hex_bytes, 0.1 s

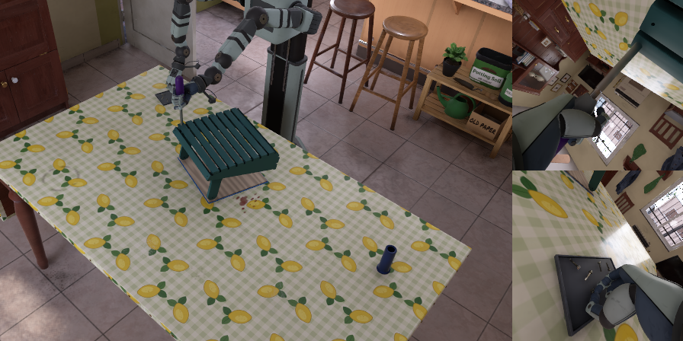R -290 1451 2054, 0 100 0, -43 0 -90, 0, tips 15 34 89, 16 45 90, 5 38 53, -8 36 47. L -216 1152 1542, -19 14 -97, 97 -13 -21, 0, tips 30 -52 87, 16 -30 59, 5 -29 59, -8 -26 55. Base. Camera 1449, 5 69 73, 100 -7 0

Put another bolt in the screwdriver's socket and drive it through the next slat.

800800800800800800FFF8008008008008008008008008008008008008097FD800800800800FFF800800800800800800800800800800800800800800800
